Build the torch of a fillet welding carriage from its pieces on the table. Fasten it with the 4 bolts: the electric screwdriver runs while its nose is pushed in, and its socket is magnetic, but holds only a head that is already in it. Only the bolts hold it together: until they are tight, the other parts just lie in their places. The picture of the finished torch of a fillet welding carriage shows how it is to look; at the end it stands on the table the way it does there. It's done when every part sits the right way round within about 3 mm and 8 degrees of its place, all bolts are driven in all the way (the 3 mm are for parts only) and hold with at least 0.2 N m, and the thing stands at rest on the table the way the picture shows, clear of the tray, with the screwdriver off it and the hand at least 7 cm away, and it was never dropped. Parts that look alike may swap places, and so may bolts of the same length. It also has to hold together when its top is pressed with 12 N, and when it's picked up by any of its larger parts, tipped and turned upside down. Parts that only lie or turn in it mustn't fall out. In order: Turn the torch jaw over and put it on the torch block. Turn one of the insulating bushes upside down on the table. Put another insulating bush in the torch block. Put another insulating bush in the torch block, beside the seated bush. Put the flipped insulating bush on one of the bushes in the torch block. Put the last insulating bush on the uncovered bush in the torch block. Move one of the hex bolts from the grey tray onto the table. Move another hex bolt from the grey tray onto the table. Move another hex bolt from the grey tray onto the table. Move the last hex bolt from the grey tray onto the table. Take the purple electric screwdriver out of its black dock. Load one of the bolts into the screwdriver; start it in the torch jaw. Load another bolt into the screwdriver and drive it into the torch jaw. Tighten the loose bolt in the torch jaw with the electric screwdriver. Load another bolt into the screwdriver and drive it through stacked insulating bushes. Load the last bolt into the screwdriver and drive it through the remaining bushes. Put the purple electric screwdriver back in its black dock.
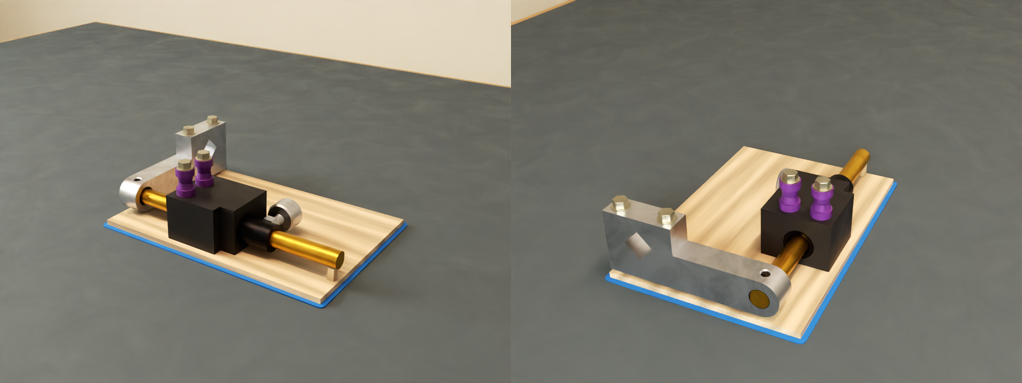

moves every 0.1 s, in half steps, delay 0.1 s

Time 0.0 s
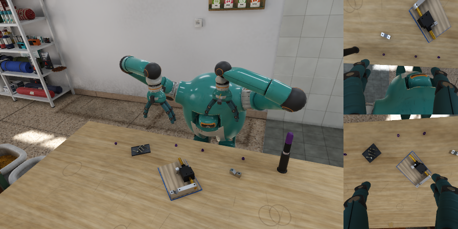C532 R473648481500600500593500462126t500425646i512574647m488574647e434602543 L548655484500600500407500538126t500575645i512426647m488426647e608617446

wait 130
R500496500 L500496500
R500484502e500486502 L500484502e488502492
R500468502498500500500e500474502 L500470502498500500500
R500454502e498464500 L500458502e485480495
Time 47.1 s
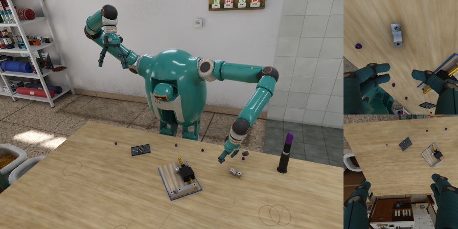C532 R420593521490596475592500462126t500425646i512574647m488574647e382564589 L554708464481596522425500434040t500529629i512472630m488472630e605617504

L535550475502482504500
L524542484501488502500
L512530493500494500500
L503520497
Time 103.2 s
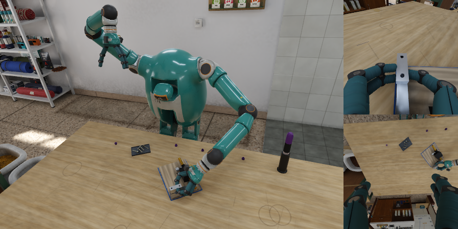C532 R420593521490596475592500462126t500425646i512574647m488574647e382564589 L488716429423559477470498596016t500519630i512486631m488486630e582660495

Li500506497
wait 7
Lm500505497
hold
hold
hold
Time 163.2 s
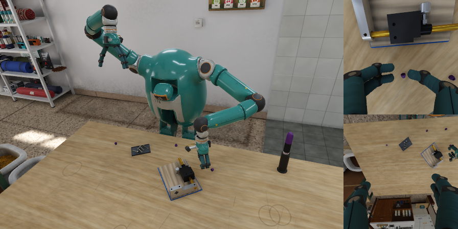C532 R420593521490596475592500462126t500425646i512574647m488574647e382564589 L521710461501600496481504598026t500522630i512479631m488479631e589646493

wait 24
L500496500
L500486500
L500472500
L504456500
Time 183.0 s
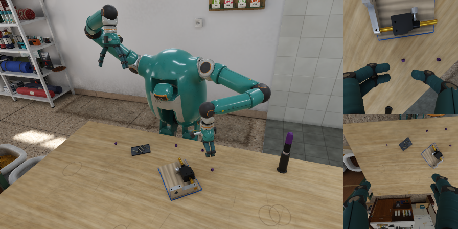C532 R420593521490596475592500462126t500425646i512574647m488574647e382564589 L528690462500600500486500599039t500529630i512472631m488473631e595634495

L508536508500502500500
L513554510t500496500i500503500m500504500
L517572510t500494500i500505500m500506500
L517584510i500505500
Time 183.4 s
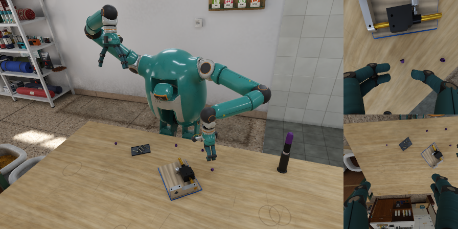C532 R420593521490596475592500462126t500425646i512574647m488574647e382564589 L530700464500600500487500599036t500527630i512473631m488474631e596637496

L517584510500502500500t500500499i500501499m500501499
L517574510t500496497i500505498m500505497
L514558507t500490494i500509496m500509495
L510544502t500487494i500511496m500511495
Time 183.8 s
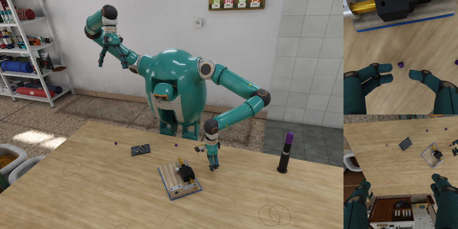C532 R420593520490596475592500462126t500425646i512574647m488574647e382564589 L534717466500600500488500599027t500522628i512478629m488480629e598643500

L505532502t500491497m500508498
L503520501t500507505i500495503m500493504
L500510500
hold
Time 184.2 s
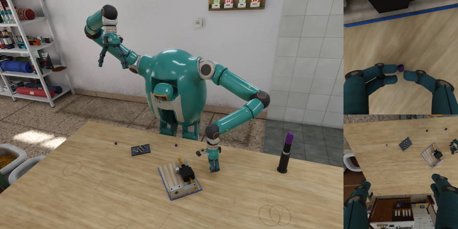C532 R420593521490596475592500462126t500425646i512574647m488574647e382564589 L535723466500600500488500599015t500516627i512483628m488484629e598647501

hold
Lm500499500
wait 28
L500502500
L497506499
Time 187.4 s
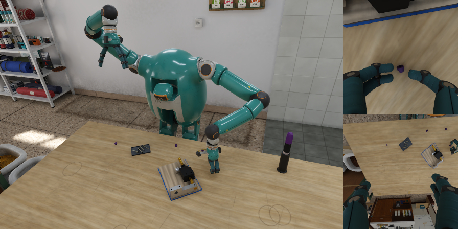C532 R420593521490596475592500462126t500425646i512574647m488574647e382564589 L534723466500600500488500599027t500523630i512479630m488479630e598647501

L496508500e496500495
L493508499
L493508499
L496510500
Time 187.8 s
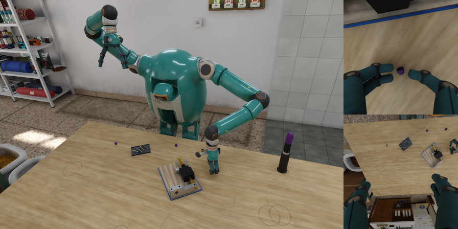C532 R420593520490596476592500462126t500425646i512574647m488574647e382564589 L534725466500600500488500599027t500523630i512479630m488479630e597648500

L498510501
L500508500
L500506500
L500504500
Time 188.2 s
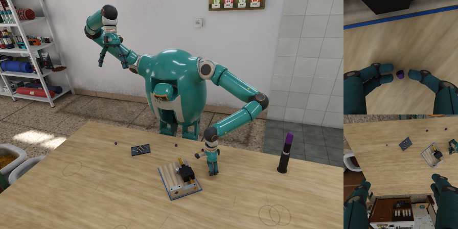C532 R420593521490596475592500462126t500425646i512574647m488574647e382564589 L533727466500600500488500599027t500523630i512479630m488479630e596649500

L500504500
L500506500
L502506499
L502506499
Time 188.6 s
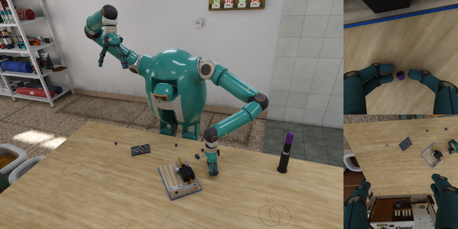C532 R420593521490596475592500462126t500425646i512574647m488574647e382564589 L533728466500600500488500599027t500523630i512479630m488479630e596650500

hold
L501504502
L500506500
L500500500
hold
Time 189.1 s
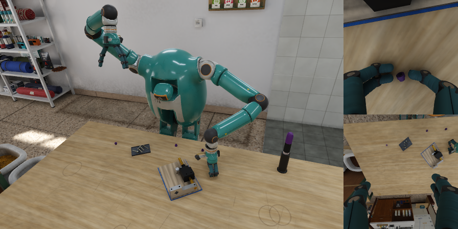C532 R420593521490596475592500462126t500425646i512574647m488574647e382564589 L533729466500600500488500599027t500523629i512479630m488479630e596650500

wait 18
Lt500501500
Lt500495500i500504500m500505500
hold
Lt500495500i500504500
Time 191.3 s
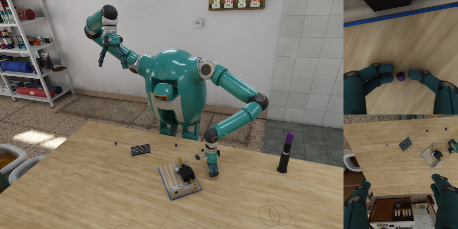C532 R420593521490596475592500462126t500425646i512574647m488574647e382564589 L533729466500600500488500599026t500522629i512479630m488479630e596650500

Lt500497500i500504500m500505500
Lt500498500i500504500m500505500
Lt500497500i500504500m500505500
Lt500497500i500504500m500505500
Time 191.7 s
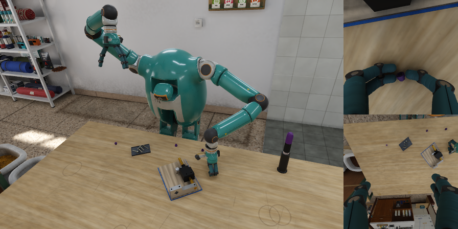C532 R420593521490596475592500462126t500425646i512574647m488574647e382564589 L533729466500600500488500599015t500517630i512484630m488485630e596650500

Lt500499500i500504500m500500501
Lt500502500i500504501m500499500
Li500504501
Li500505500
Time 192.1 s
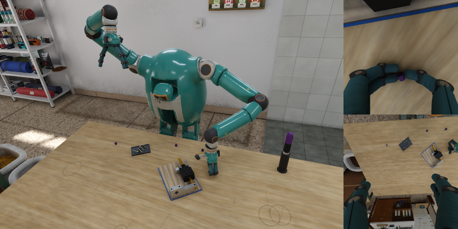C532 R420593521490596475592500462126t500425646i512574647m488574647e382564589 L533728466500600500488500599011t500516630i512489630m488487631e596650500

Li500505500
Lt500498499i500501499m500501499
Lt500496499i500500499m500503499
Li500500499
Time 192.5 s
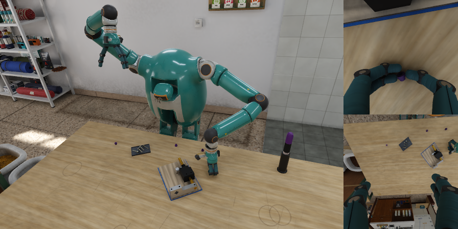C532 R420593521490596475592500462126t500425646i512574647m488574647e382564589 L533728466500600500488500599010t500517629i512493631m488487631e596650500

hold
hold
Lt500498499
hold
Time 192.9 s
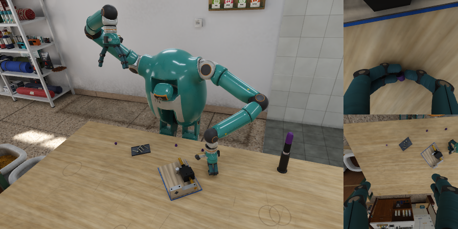C532 R420593521490596475592500462126t500425646i512574647m488574647e382564589 L533729466500600500488500599008t500515629i512493630m488487630e596650500

Lm500503499
hold
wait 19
Lt500498500
hold
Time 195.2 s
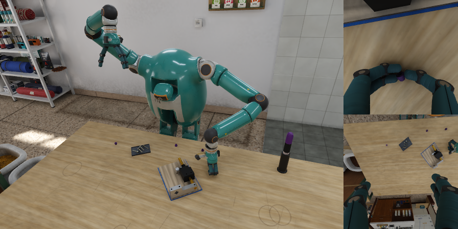C532 R420593521490596475592500462126t500425646i512574647m488574647e382564589 L533729466500600500488500599008t500515629i512493630m488487631e596650500

hold
hold
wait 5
L500496500501500502500
L500488500499498503500
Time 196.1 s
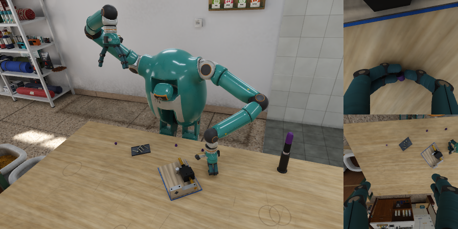C532 R420593521490596475592500462126t500425646i512574647m488574647e382564589 L533728466500600500488500599007t500515630i512493630m488487631e596650501

L502488499497494508500
L502492499492488518500t500498499
L503496501486478530500
L504496500481470538500
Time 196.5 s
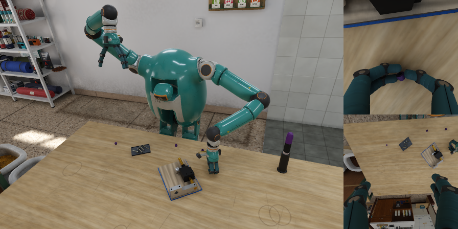C532 R420593520490596475592500462126t500425646i512574647m488574647e382564589 L533726466493600497483502599007t500515630i512493630m488487631e600648503

L506496500476466542500
L504496500471464545500
L503496501466464544500
L501496502464464543500
